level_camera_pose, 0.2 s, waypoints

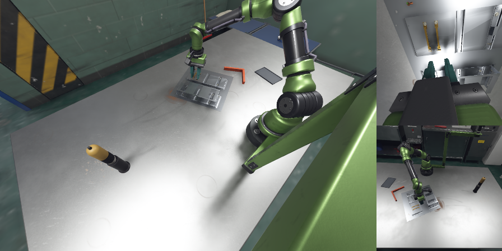R 42 474 637, 0 100 1, 95 0 -32, 26. Camera 531, 0 85 52, 100 0 0
R511619409500600501595500468026

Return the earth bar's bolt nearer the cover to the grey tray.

R513622413500600500593500462026
